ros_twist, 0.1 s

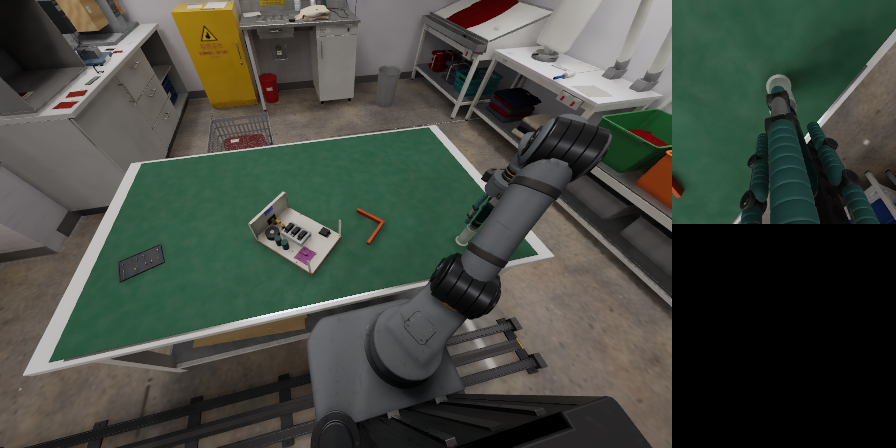R 377 -453 138, -1 0 -100, -26 -97 0, 58. Base. Camera 12 152 773, 58 -13 -80, -22 -98 0

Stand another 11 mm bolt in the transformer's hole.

twist: {linear: {x: 0.000, y: 0.001, z: 0.141}, angular: {x: 0.00, y: 0.00, z: 0.00}}
gripper: {position: 0.058}
cmd_vel: {linear: {x: 0.000, y: 0.000}, angular: {z: 0.00}}
